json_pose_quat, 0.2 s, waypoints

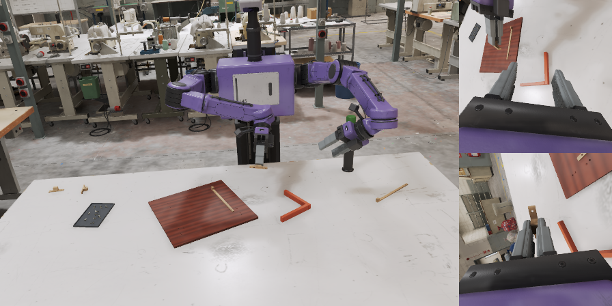R 575 -5 931, 84 -11 -53, -54 -6 -84, 11. L 592 231 981, -36 -69 -62, -35 72 -60, 59. Base. Camera 1801 -17 1562, -90 -7 -43, -4 100 -7
{"right": {"position": [0.575, -0.005, 0.931], "rotation": [0.296, -0.618, 0.619, -0.384], "gripper": 0.011}, "left": {"position": [0.592, 0.231, 0.981], "rotation": [0.241, 0.099, -0.895, 0.361], "gripper": 0.059}, "base": [0.000, 0.000, 0.000]}

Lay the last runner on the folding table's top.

{"right": {"position": [0.607, -0.021, 0.916], "rotation": [0.257, -0.576, 0.702, -0.331], "gripper": 0.000}, "left": {"position": [0.589, 0.259, 0.957], "rotation": [0.210, 0.011, -0.927, 0.310], "gripper": 0.056}}
